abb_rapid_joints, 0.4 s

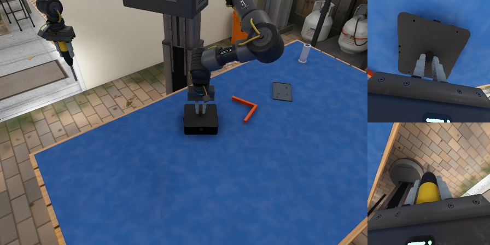R joints 104 45 -116 127 -72 -2 -31, 420 -300 271, 0 0 -100, 34 -94 0, 36. L joints 65 48 -111 124 -65 -35 7, 309 300 78, -1 1 -100, 43 -90 -1, 17. Torso joints 852. Base. Camera 1134 644 873, -63 -33 -70, -45 90 -2
T_ROB_R: MoveAbsJ [103.6,45.5,-115.7,126.6,-71.6,-1.8,-31.3], vmax, fine, tool0;
T_ROB_R: g_MoveTo 36.2;
T_ROB_L: MoveAbsJ [65.1,47.6,-111.2,123.5,-64.8,-35.2,6.7], vmax, fine, tool0;
T_ROB_L: g_MoveTo 17.4;
Set_torso [851.7];
Set_base [0.0,0.0,0.0];

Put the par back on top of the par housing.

T_ROB_R: MoveAbsJ [103.7,45.5,-115.7,126.7,-71.7,-1.7,-31.2], vmax, fine, tool0;
T_ROB_R: g_MoveTo 0.2;
T_ROB_L: MoveAbsJ [71.2,48.3,-110.3,131.4,-72.0,-31.6,15.9], vmax, fine, tool0;
